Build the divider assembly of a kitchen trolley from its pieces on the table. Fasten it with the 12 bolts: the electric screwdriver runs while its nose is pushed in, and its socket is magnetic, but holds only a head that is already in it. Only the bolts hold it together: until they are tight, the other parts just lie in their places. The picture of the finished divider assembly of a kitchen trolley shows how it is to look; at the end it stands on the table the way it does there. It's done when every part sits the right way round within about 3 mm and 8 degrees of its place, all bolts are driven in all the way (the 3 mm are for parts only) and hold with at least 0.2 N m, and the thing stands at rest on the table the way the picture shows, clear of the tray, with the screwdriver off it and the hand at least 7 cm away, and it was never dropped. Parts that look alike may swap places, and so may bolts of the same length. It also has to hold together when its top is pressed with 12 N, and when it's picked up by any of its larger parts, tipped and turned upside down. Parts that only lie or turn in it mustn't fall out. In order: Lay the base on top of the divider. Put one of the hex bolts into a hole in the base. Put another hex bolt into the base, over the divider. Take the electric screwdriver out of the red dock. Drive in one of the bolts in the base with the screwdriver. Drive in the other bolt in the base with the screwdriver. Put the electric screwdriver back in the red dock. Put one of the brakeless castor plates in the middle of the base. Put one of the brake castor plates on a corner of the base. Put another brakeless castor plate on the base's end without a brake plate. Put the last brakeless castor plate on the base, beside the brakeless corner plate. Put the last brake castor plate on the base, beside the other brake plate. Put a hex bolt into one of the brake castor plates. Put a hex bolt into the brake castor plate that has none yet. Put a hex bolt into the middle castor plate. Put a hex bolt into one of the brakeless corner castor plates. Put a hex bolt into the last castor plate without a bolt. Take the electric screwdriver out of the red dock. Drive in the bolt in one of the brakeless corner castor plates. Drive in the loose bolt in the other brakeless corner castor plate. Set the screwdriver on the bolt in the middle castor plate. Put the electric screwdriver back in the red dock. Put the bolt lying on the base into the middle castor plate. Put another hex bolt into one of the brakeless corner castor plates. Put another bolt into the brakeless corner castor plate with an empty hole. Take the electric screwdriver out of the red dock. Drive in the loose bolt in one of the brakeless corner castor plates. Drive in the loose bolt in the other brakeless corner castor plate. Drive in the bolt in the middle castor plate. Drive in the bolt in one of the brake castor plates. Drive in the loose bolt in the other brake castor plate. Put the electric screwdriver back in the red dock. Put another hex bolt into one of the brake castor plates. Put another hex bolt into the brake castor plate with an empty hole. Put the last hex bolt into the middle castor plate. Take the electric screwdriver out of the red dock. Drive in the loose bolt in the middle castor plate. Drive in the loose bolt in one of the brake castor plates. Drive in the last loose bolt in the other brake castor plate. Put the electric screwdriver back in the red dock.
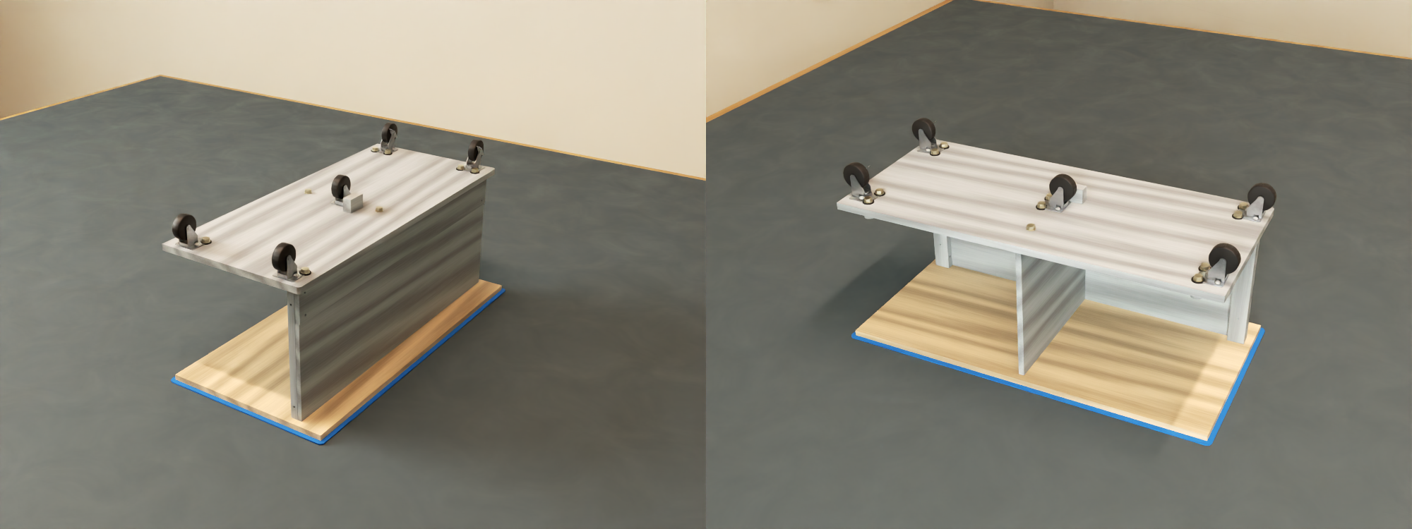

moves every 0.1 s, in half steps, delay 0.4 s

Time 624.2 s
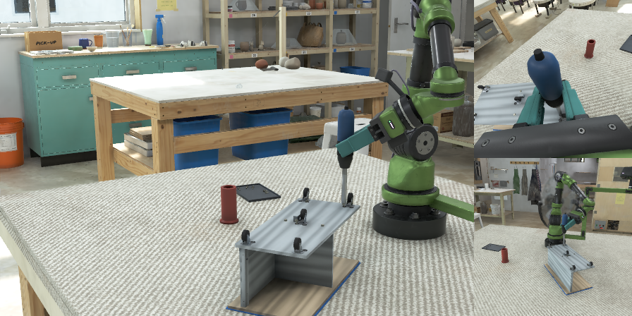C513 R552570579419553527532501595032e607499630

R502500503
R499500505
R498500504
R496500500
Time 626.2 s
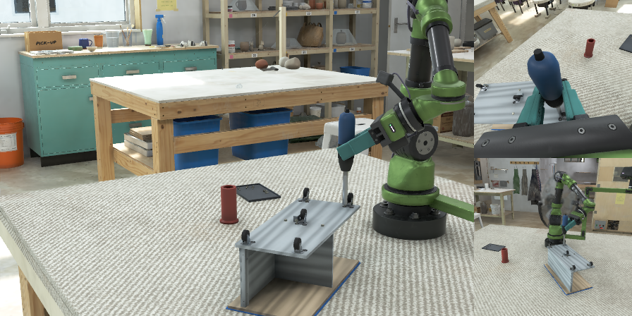C513 R552571579419552528533500595032e605499628

hold
hold
R500508500
hold
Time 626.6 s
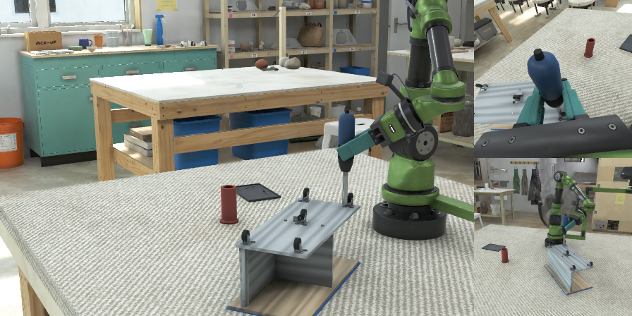C513 R552572579419552528533500595032e605499628

hold
R498506501499500498500
hold
hold
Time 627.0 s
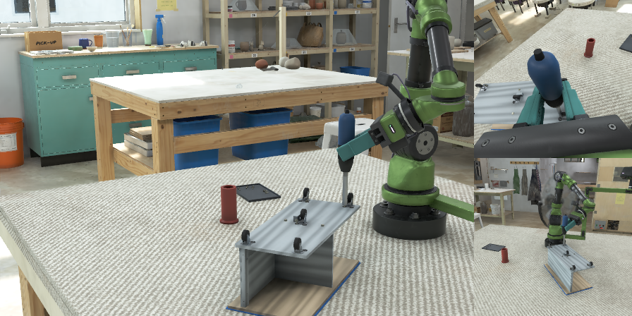C513 R552572579419552528533500595032e604499628

hold
hold
hold
hold
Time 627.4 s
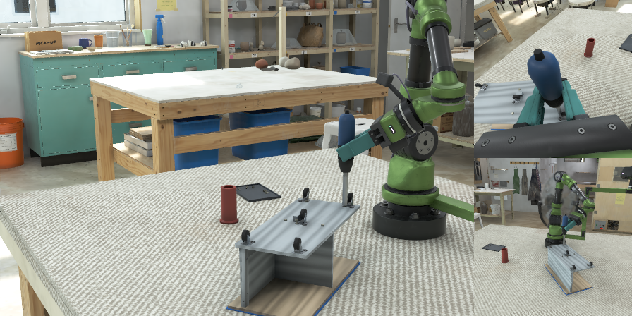C513 R552572579419552528533500595032e604499628

hold
hold
R500506500
R500508500
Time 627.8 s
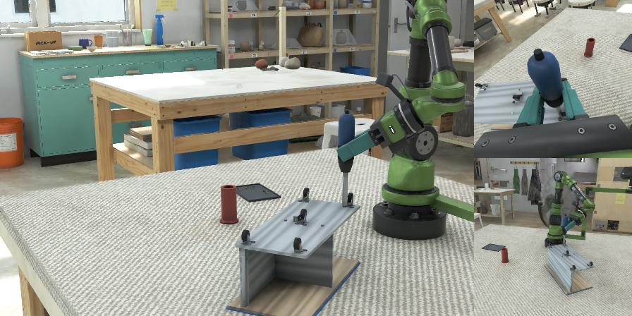C513 R552572579419552528533500595032e604499628

hold
hold
hold
hold
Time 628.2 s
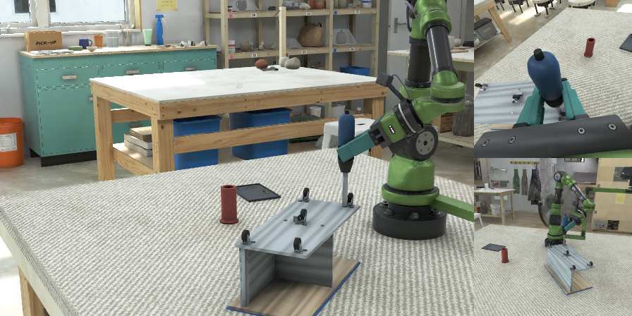C513 R552572579420552528533500595032e604499628

hold
R498508501
hold
hold
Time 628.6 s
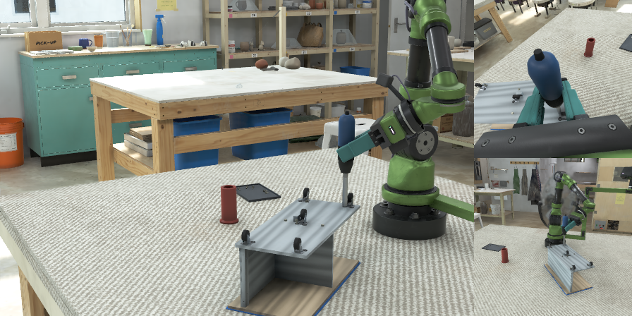C513 R552572579419552528533500595032e604499628

hold
hold
hold
hold
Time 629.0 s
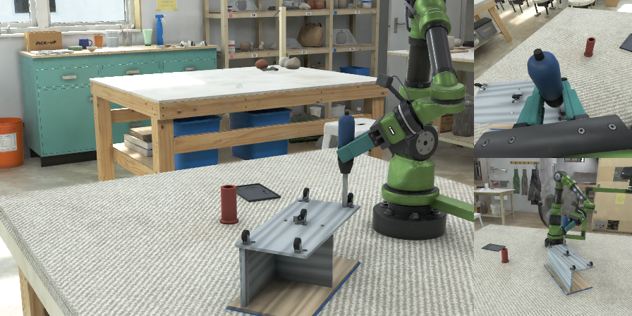C513 R552573579420552528533500595032e604499628

hold
hold
R500508500
hold
